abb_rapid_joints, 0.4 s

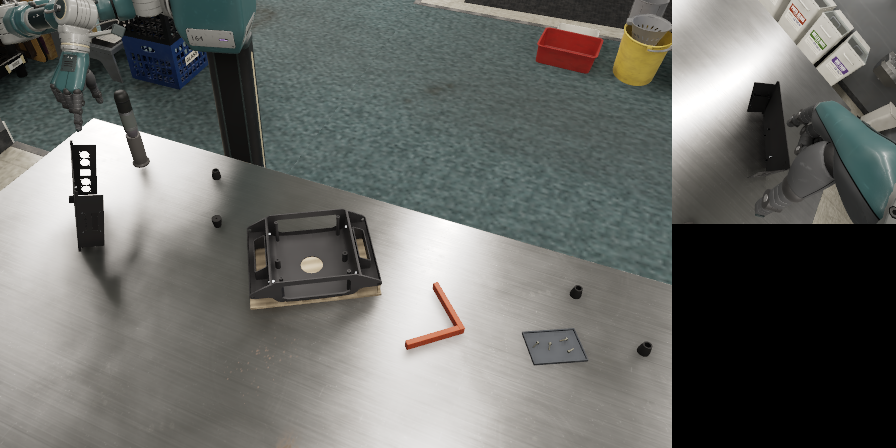R joints 84 59 -64 124 66 -92 60, 496 -165 252, 0 0 -100, 100 0 0, 70, tips 15 -11 123, 15 104 124, 6 44 74, -10 40 66, -22 39 60. Torso joints 612. Base. Camera 1530 554 1010, -70 -9 -71, -13 99 1
MoveAbsJ [83.9,58.6,-63.6,124.4,66.0,-92.2,60.1], vmax, fine, tool0;
g_MoveTo 70.2;
Set_thumb [15.2,-11.3,123.3];
Set_index [15.4,104.2,124.2];
Set_middle [6.4,43.8,74.3];
Set_ring [-9.7,40.0,66.0];
Set_little [-21.6,39.3,60.0];
Set_torso [611.9];
Set_base [0.0,0.0,0.0];

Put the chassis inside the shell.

MoveAbsJ [79.8,61.0,-62.2,115.6,69.5,-80.6,46.6], vmax, fine, tool0;
g_MoveTo 44.0;
Set_thumb [15.3,6.8,119.8];
Set_index [15.4,85.2,117.6];
Set_middle [6.4,43.7,75.0];
Set_ring [-9.7,40.0,66.5];
Set_little [-21.5,39.3,59.9];
Set_base [0.0,0.2,0.0];
